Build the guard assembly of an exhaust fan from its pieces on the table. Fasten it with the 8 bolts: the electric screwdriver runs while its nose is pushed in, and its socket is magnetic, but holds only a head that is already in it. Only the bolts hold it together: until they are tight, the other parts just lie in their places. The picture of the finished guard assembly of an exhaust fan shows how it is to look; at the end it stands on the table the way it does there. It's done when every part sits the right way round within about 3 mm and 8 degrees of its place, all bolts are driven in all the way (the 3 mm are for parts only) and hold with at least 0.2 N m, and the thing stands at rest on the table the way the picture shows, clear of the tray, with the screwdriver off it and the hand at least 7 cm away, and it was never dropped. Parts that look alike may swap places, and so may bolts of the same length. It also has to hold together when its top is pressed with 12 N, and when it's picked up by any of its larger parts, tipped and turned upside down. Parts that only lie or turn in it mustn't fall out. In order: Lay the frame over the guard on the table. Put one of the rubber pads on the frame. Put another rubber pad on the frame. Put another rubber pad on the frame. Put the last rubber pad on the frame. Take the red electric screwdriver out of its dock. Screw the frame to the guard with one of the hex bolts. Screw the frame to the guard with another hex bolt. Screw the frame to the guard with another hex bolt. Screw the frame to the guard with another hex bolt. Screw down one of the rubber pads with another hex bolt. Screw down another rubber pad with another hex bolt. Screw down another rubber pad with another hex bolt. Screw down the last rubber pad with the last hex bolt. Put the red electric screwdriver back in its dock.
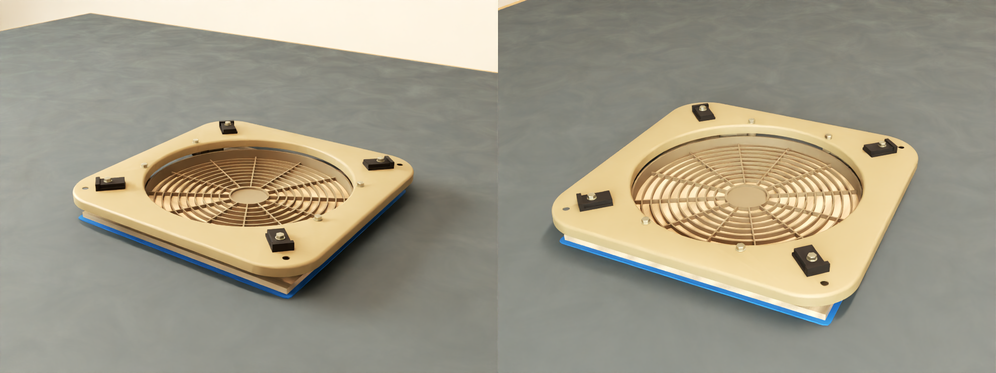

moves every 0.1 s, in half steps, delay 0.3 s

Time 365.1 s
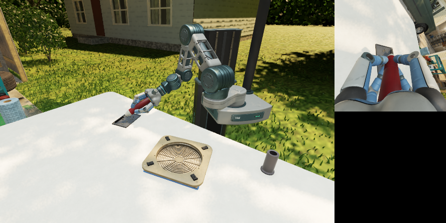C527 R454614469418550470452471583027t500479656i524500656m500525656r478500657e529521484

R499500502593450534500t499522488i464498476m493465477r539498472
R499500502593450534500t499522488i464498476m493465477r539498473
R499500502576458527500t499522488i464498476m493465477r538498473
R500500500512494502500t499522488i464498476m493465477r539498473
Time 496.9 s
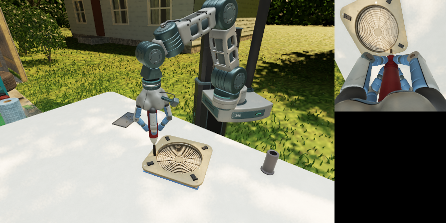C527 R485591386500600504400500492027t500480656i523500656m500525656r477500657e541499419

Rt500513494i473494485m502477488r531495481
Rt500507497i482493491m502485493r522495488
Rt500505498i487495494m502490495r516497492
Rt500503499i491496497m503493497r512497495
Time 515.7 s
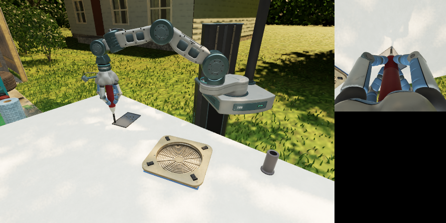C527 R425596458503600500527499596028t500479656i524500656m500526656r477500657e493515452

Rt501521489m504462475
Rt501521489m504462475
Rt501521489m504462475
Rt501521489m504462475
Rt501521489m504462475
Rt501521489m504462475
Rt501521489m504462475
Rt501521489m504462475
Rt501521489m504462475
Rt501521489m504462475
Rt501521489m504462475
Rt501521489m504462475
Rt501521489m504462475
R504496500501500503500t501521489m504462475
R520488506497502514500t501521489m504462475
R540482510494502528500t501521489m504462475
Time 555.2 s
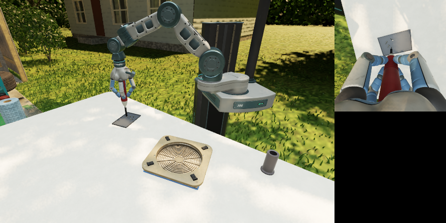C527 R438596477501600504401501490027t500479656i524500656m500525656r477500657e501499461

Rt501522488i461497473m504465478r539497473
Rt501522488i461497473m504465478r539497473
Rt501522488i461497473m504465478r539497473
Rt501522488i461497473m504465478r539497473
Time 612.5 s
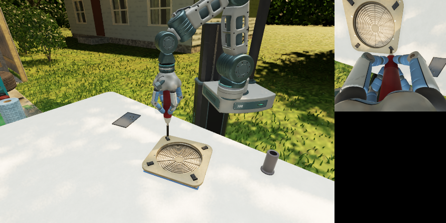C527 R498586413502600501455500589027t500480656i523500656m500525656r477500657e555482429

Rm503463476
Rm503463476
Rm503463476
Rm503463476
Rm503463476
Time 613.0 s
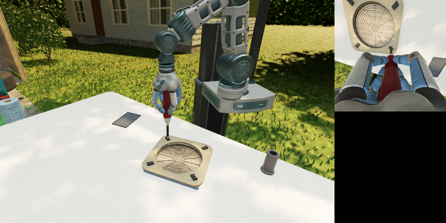C527 R498586413502600501455500589027t500480656i523500656m500525656r477500657e555482429

R501494503m503463476
R501492503m503463476
R501492503m503463476
R500494500m503463476
Rm503463476
Rm503463476
Rt501520489m503463476
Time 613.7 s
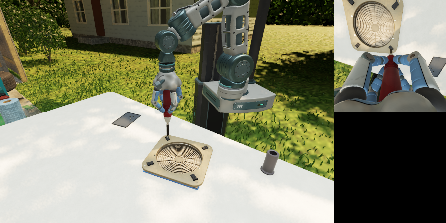C527 R498585414502600501455500589027t500480656i523500656m500525656r477500657e555481429

Rt501520489m503463476
Rt501520489m503463476
Rt501520489m503463476
Rt501520489m503463476
Rt501520489m503463476
Rt501520489m503463476
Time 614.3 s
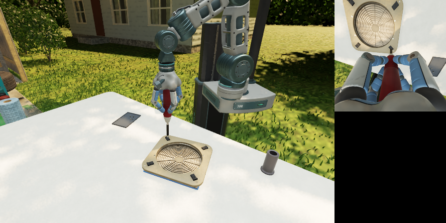C527 R498585414502600501455500589027t500480656i523500656m500525656r477500657e555481429

Rt501520489m503463476
Rt501520489m503463476
Rt501520489m503463476
Rt501520489m503463476
Rt501520489m503463476
Rt501520489m503463476
R499500502t501520489m503463476
R499502502t501520489m503463476
R499504502t501520489m503463476
Rt501520489m503463476
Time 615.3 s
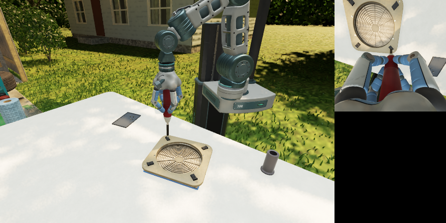C527 R498585414502600501455500589027t500480656i523500656m500525656r477500657e555482429

Rt501520489m503463476
R500498500t501520489m503463476
Rt501520489m503463476
Rt501520489m503463476
Rt501520489m503463476
Rt501520489m503463476
Rt501520489m503463476
Rt501520489m503463476
R500496500t501520489m503463476
R500494500t501520489m503463476
Rt501520489m503463476
Rt501520489m503463476
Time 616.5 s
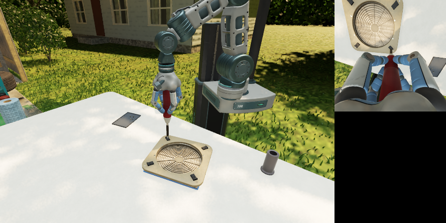C527 R498586414502600501455500589027t500480656i523500656m500525656r477500657e555482429

Rt501520489m503463476
Rt501520489m503463476
Rt501520489m503463476
Rt501520489m503463476
Rt501520489m503463476
Rt501520489m503463476
Rm503463475
Rm503463475
Rt501520489m503463476
Rt501520489m503463476
Rt501520489m503463476
Rm503463475
Rm503463475
Rt501520489m503463476
Rt501520489m503463476
R501498498t501520489m503463476
R499500497m503463475
Rm503463475
R500502500t501520489m503463476
R502504501t501520489m503463476
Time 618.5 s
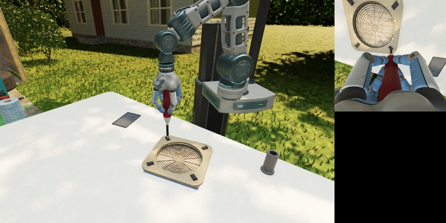C527 R498586414502600501455500589027t500480656i523500656m500525656r477500657e555482429

R500496500t501520489m503463476
R500496500t501520489m503463476
Rm503463475
Rm503463475
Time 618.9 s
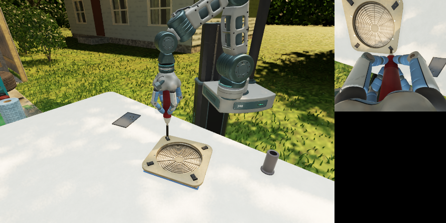C527 R498586413502600501455500589027t500480656i523500656m500525656r477500657e555482429

Rm503463475
Rt501520489m503463476
Rt501520489m503463476
Rm503463475
R501496498m503463475
R501494498m503463475
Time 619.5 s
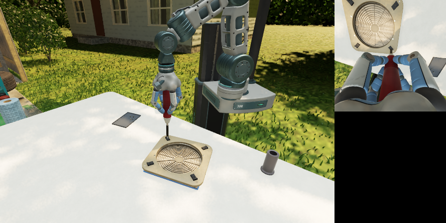C527 R498586414502600501455500589027t500480656i523500656m500525656r477500657e555482429

Rt501520489m503463476
R500494500t501520489m503463476
Rm503463475
Rt501520489m503463475
Rt501520489m503463475
Ri463501475m503463475
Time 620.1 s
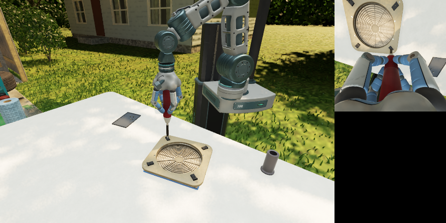C527 R498585413502600501455500589027t500480656i523500656m500525656r477500657e555482429

Ri463501475m503463475r540501471
Ri463501475m503463475r540501471
Ri463501475m503463475r540501471
Rt501520489i463501475m503463475r540501471
Rt501520489i463501475m503463475r540501471
Rt501520489i463501475m503463475r540501471
Rt501520489i463501475m503463475r540501471
Rt501520489i463501475m503463475r540501471
Rt501520489i463501475m503463475r540501471
Rt501520489i463501475m503463475r540501471
R502500501t501520489i463501475m503463475r540501471
R504500502t501520489i463501475m503463475r540501471
R504502502t501520489i463501475m503463475r540501471
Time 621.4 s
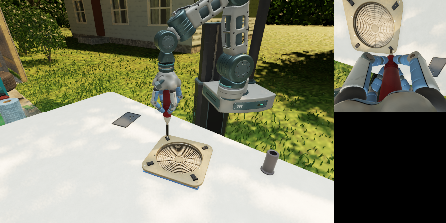C527 R498585413502600501455500589027t500480656i523500656m500525656r477500657e555482429

R500502500t501520489i463501475m503463475r540501471
R500504500t501520489i463501475m503463475r540501471
R500498500t501520489i463501475m503463475r540501471
Rt501520489i463501475m503463475r540501471
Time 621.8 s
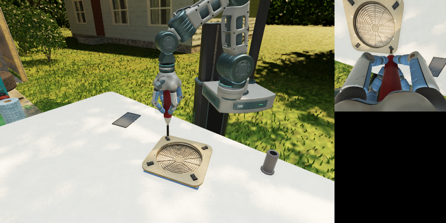C527 R498586413502600501455500589027t500480656i523500656m500525656r477500657e555482429

Rt501520489i463501475m503463475r540501471
Rt501520489i463501475m503463475r540501471
Rt501520489i463501475m503463475r540501471
Rt501520489i463501475m503463475r540501471
Rt501520489i463501475m503463475r540501471
Rt501520489i463501475m503463475r540501471
Rt501520489i463501475m503463475r540501471
Rt501520489i463501475m503463475r540501471
Rt501520489i463501475m503463475r540501471
Rt501520489i463501475m503463475r540501471
Rt501520489i463501475m503463475r540501471
Rt501520489i463501475m503463475r540501471
Rt501520489i463501475m503463475r540501471
Rt501520489i463501475m503463475r540501471
Rt501520489i463501475m503463475r540501471
Rt501520489i463501475m503463475r540501471
Rt501520489i463501475m503463475r540501471
Rt501520489i463501475m503463475r540501471
Rt501520489i463501475m503463475r540501471
Rt501520489i463501475m503463475r540501471
Rt501520489i463501475m503463475r540501471
Rt501520489i463501475m503463475r540501471
Rt501520489i463501475m503463475r540501471
Rt501520489i463501475m503463475r540501471
Rt501520489i463501475m503463475r540501471
Rt501520489i463501475m503463475r540501471
R497500501t501520489i463501475m503463475r540501471
R497502501t501520489i463501475m503463475r540501471
R500504500t501520489i463501475m503463475r540501471
R500498500t501520489i463501475m503462475r540501472
R500496500t501520489i463501475m503462475r540501472
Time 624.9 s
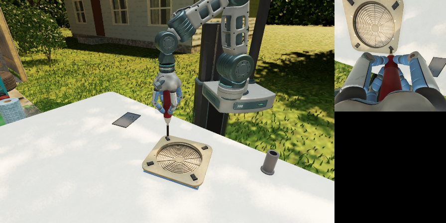C527 R498586414502600501455500589027t500480656i523500656m500525656r477500657e555482429

Rt501520489i463501475m503463475r540501471
Rt501520489i463501475m503463475r540501471
Rt501520489i463501475m503463475r540501471
Rt501520489i463501475m503462475r540501472
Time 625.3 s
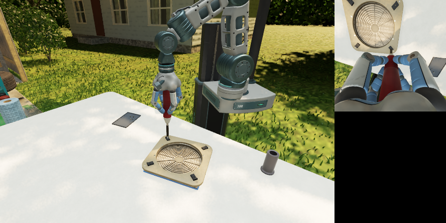C527 R498586414502600501455500589027t500480656i523500656m500525656r477500657e555482429

Rt501520489i463501475m503462475r540501472
Rt501520489i463501475m503462475r540501471
R500500500t501520489i463501475m503463475r540501471
R500502500t501520489i463501475m503462475r540501471
R502502501t501520489i463501475m503462475r540501472
R501502503t501520489i463501475m503462475r540501472
R499502502t501520489i463501475m503462475r540501472
R499502502t501520489i463501475m503462475r540501471
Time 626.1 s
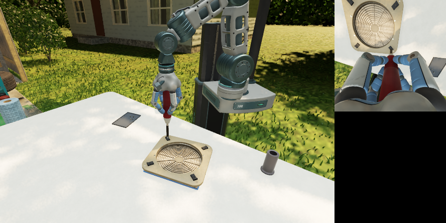C527 R498587413502600501455500589027t500480656i523500656m500525656r477500657e554482429

Rt501520489i463501475m503462475r540501471
Rt501520489i463501475m503462475r540501472
Rt501520489i463501475m503462475r540501472
Rt501520489i463501475m503462475r540501472
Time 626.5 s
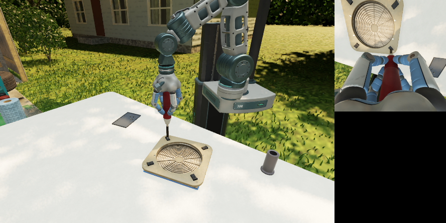C527 R498588414502600501455500589027t500480656i523500656m500525656r477500657e554482429

Rt501520489i463501475m503462475r540501471
Rt501520489i463501475m503462475r540501471
Rt501520489i463501475m503462475r540501472
R501498498t501520489i463501475m503462475r540501472
R502498501t501520489i463501475m503462475r540501472
Rt501520489i463501475m503462475r540501472
R501500503t501520489i463501475m503462475r540501472
R498500504t501520489i463501475m503462475r540501472
R497500501t501520489i463501475m503462475r540501472
R496500498t501520489i463501475m503462475r540501472
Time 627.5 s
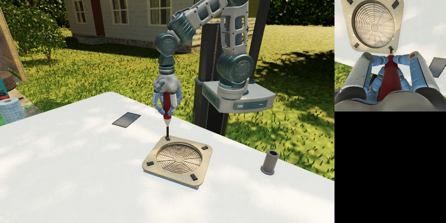C527 R498588414502600501455500589027t500480656i523500656m500525656r477500657e554482429

Rt501520489i463501475m503462475r540501472
R500498496t501520489i463501475m503462475r540501472
R502498496t501520489i463501475m503462475r540501472
R505498498t501520489i463501475m503462475r540501472
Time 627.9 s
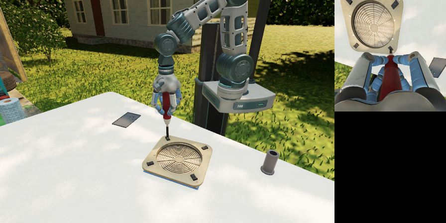C527 R497588414502600501455501589027t500480656i523500656m500525656r477500657e553482429

R505498503t501520489i463501475m503462475r540501472
R504498505t501520489i463502475m503462475r540501472
R499498506t501520489i463502475m503462475r540501472
R497498505t501520489i463502475m503462475r540501472
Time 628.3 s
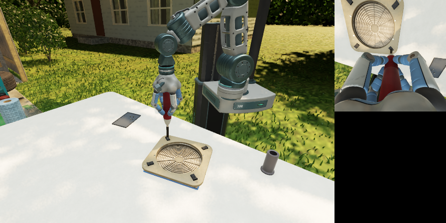C527 R498588414502600501455500589027t500480656i523500656m500525656r477500657e554482429

R496498503t501520489i463502475m503462475r540501472
R499500497t501520489i463502475m503462475r540502472
R500500496t501520489i463502475m503462475r540502472
Rt501520489i463502475m503462475r540502472
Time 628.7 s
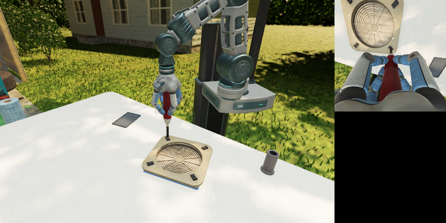C527 R498588414502600501455501589027t500480656i523500656m500525656r477500657e554482429

Rt501520489i463502475m503462475r540502472
Rt501520489i463502475m503462475r540502472
Rt501520489i463502475m503462475r540502472
Rt501520489i463502475m503462475r540502472
Rt501520489i463502475m503462475r540502472
R500504500t501520489i463502475m503462475r540502472
R500506500t501520489i463502475m503462475r540502472
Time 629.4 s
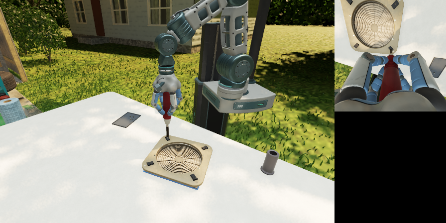C527 R498588414502600501455500589027t500480656i523500656m500525656r477500657e554482429

R500508500t501520489i463502475m503462475r540502472
Rt501520489i463502475m503462475r540502472
R500506500t501520489i463502475m503462475r540502472
Rt501520489i463502475m503462475r540502472
Rt501520489i463502475m503462475r540502472
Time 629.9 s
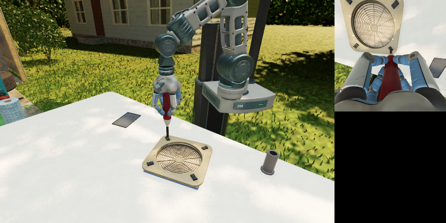C527 R498588414502600501455500589027t500480656i523500656m500525656r477500657e553482429

Rt501520489i463502475m503462475r540502472
R500506500t501520489i463502475m503462475r540502472
Rt501520489i463502475m503462475r540502472
Rt501520489i463502475m503462475r540502472
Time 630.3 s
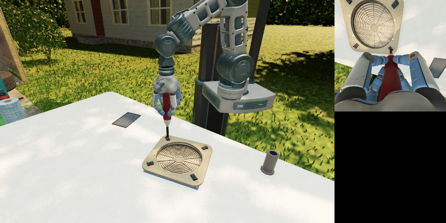C527 R498589414502600501455500589027t500480656i523500656m500525656r477500657e553482429

Rt501520489i463502475m503462475r540502472
Rt501520489i463502475m503462475r540502472
R500506500t501520489i463502475m503462475r540502472
Rt501520489i463502475m503462475r540502472
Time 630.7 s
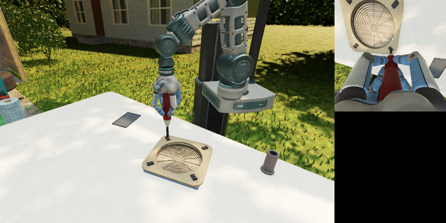C527 R498589414502600501455500589027t500480656i523500656m500525656r477500657e553482429

Rt501520489i463502475m503462475r540502472
Rt501520489i463502475m503462475r540502472
R502506501t501520489i463502475m503462475r540502472
Rt501520489i463502475m503462475r540502472
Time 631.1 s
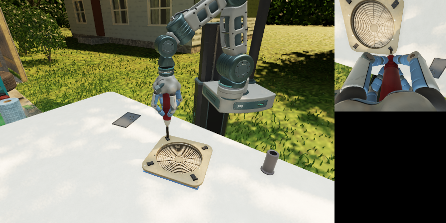C527 R498589414502600501455500589027t500480656i523500656m500525656r477500657e553482429

Rt501520489i463502475m503462475r540502472
Rt501520489i463502475m503462475r540502472
R500506500t501520489i463502475m503462475r540502472
Rt501520489i463502475m503462475r540502472
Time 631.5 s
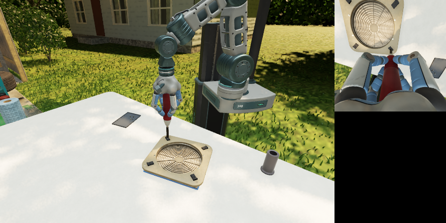C527 R498589414502600501455500589027t500480656i523500656m500525656r477500657e553482429

Rt501520489i463502475m503462475r540502472
Rt501520489i463502475m503462475r540502472
Rt501520489i463502475m503462475r540502472
R500506500t501520489i463502475m503462475r540502472
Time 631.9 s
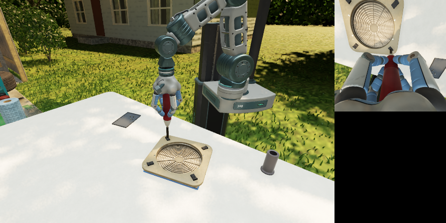C527 R498589414502600501455500589027t500480656i523500656m500525656r477500657e553482429

Rt501520489i463502475m503462475r540502472
Rt501520489i463502475m503462475r540502472
R502506501t501520489i462502475m503462475r540502472
Rt501520489i462502475m503462474r540502472
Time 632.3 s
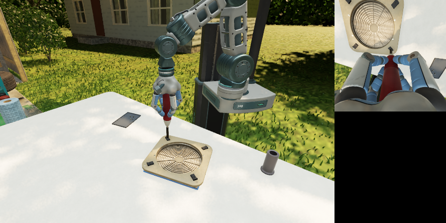C527 R498590414502600501455500589027t500480656i523500656m500525656r477500657e552482429

Rt501520489i463502475m503462474r540502472
R500506500i463502476m503462475r540502472
Rt501520489i463502475m503462475r540502472
Rt501520489i462502475m503462474r540502472
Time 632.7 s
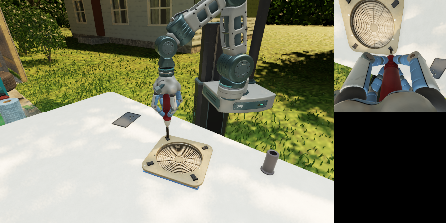C527 R498590414502600501455500589027t500480656i523500656m500525656r477500657e552482429

Rt501520489i462502475m503462474r540502472
Rt501520489i463502475m503462475r540502472
Rt501520489i463502476m503462474r540502472
Ri463502476m503462475r540502472e503506486
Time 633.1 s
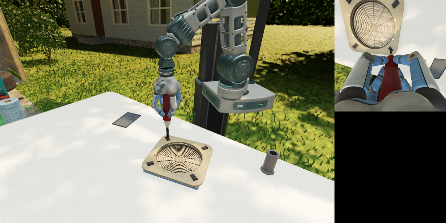C527 R498590414502600501454500589027t500480656i523500656m500525656r477500657e552482429

Rt501520489i463502475m503462474r540502472
Rt501514493i471502483m503469482r533502479
Rt501508496i478502489m503477488r525502486
Rt500504499i485502494m503484493r518502491
